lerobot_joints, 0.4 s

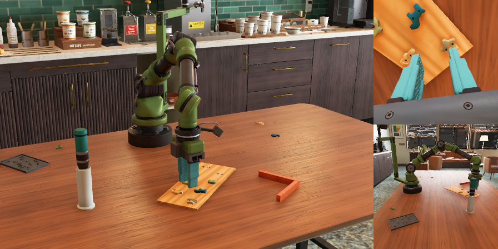R joints 39 51 -31 71 5 76 39, 294 -445 65, 1 0 -100, 74 -67 0, 37. Camera 664 -1599 605, -29 91 -30, 95 31 0
{"j1.pos": 39.2, "j2.pos": 51.0, "j3.pos": -30.9, "j4.pos": 70.9, "j5.pos": 5.0, "j6.pos": 76.5, "j7.pos": 38.6, "grip.pos": 40}

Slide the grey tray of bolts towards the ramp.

{"j1.pos": 33.9, "j2.pos": 34.6, "j3.pos": -34.1, "j4.pos": 87.9, "j5.pos": -0.1, "j6.pos": 75.4, "j7.pos": 35.3, "grip.pos": 32}
